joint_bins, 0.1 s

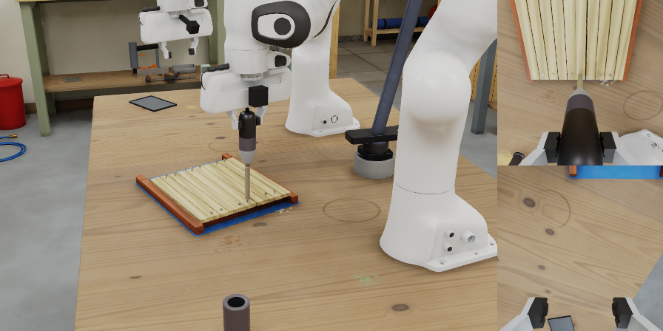R joints -23 -24 24 152 22 55 -125, 440 -330 259, -5 14 -99, 93 36 0, 60. L joints 25 -22 12 161 6 41 -37, 354 147 215, 2 1 -100, -93 -36 -2, 36. Camera 587 1299 625, -18 -90 -40, -98 21 -2

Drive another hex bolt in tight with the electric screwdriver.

128 128 128 128 128 128 128 192 128 127 128 128 128 129 128 0
